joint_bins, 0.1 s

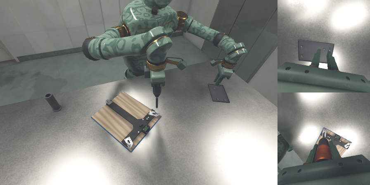R joints 130 45 -88 79 157 -133 27, 597 -274 232, -2 13 -99, 87 -49 -8, 35. L joints 93 33 -63 87 127 -133 -35, 607 185 60, -3 -7 -100, -72 69 -2, 22. Torso joints 141. Base. Camera 911 -542 643, -59 34 -73, 50 87 0

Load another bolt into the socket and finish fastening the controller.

125 127 127 121 120 125 123 59 125 127 129 126 123 128 123 50 128 128 128 128
